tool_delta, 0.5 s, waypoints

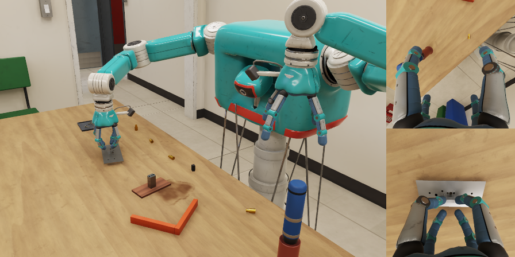R -290 508 1082, 1 100 0, -44 0 -90, 27, tips 0 -21 123, 20 0 123, 0 20 123, -20 0 123. L 201 264 648, 0 100 0, -55 0 84, 126, tips 0 73 123, 73 0 123, 0 -73 123, -73 0 123. Base. Camera 1315, 0 38 92, 100 -1 0

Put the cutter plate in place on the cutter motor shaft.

R500500522500500502499t500500500i500500500m500500500r500500500 L500500500 B500500500
